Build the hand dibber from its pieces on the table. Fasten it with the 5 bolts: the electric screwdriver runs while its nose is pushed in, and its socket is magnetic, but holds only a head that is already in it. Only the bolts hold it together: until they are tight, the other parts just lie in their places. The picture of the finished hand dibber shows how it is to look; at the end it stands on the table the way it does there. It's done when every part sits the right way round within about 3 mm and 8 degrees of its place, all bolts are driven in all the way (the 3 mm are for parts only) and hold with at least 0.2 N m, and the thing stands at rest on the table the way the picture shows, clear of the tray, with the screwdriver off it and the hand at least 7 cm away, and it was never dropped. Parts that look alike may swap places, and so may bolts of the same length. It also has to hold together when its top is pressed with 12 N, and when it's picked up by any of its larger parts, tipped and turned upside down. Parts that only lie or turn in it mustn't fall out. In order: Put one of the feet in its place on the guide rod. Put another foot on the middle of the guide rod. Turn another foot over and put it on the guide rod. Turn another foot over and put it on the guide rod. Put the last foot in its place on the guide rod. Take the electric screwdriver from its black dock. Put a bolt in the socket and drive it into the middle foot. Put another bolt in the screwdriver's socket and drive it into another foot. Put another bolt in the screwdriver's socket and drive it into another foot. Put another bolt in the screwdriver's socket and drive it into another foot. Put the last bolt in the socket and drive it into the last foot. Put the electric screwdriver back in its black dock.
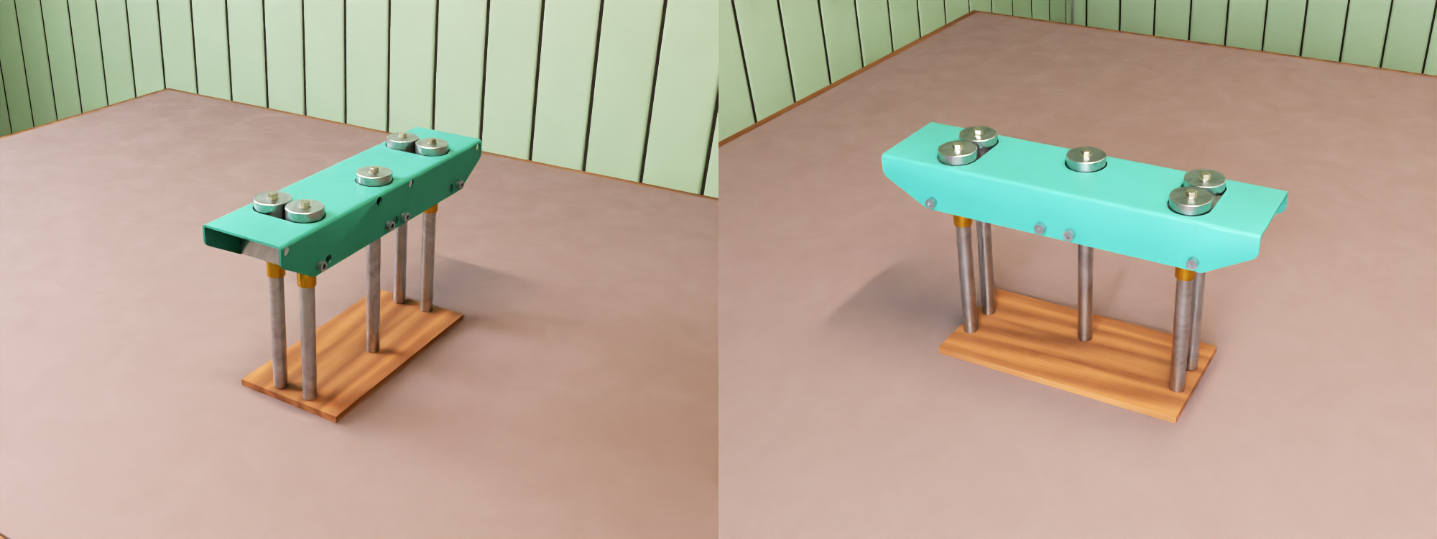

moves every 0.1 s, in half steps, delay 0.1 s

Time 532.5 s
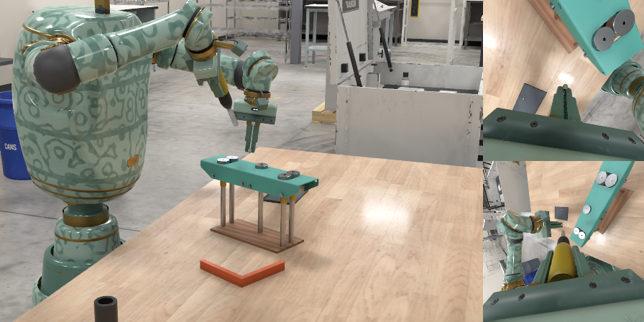C515 R486566654527571565497568426034e411547585 L506615703489599498402490514003e507577775

L467440433476526494500
L469448443479522495500
L472454451483518496500
L481470469488512496500
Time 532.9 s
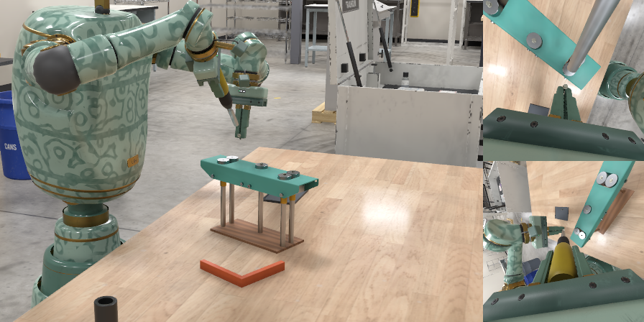C515 R486566654527571565498568427034e411547584 L499604690491598483405497532003e508575766

R498496501 L490484487e497506488
L497494497
hold
hold
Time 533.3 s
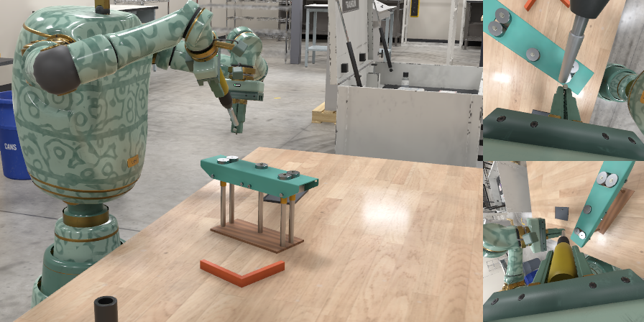C515 R486566654527571565498568427034e411547584 L498600686492598480407500536003e507575763

L498500501
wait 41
R497500503
R494506507
R493510509
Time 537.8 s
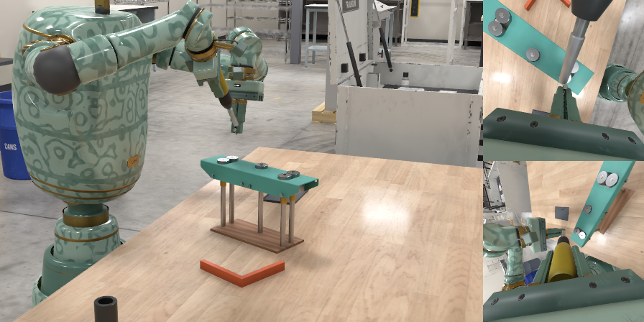C515 R486566655527571565498568427034e411547584 L498601686492598480407500536003e507575763

R493510509
R494508507
R498506505 L498496501
R498504505498494494500
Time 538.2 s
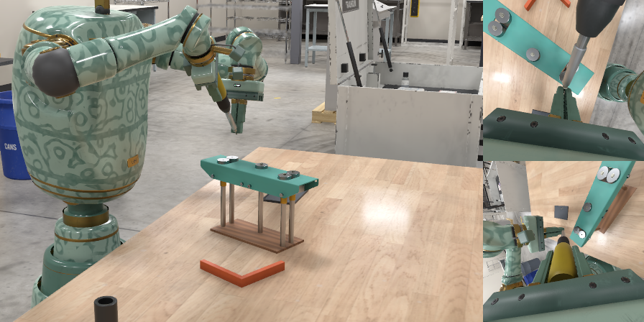C515 R485569656527571565498568427034e411548584 L497601686492598480407500536003e507575763

R498502505493480481500
R500500504488466468500
R501500504484456459500
R501500504485454456500
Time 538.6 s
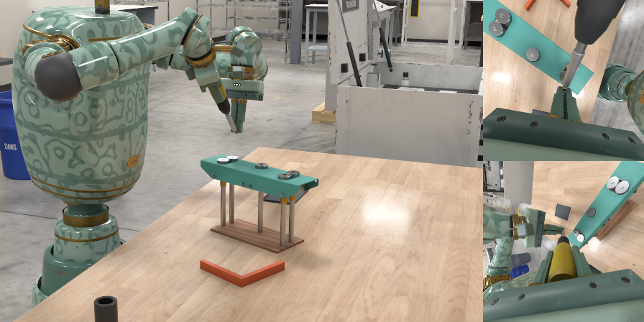C515 R485570657527571565517563424034e412550584 L497600686492598480407500536003e508575763

R500500504487460462500e504508500
hold
R499500503506514515500
R499498503516544541500
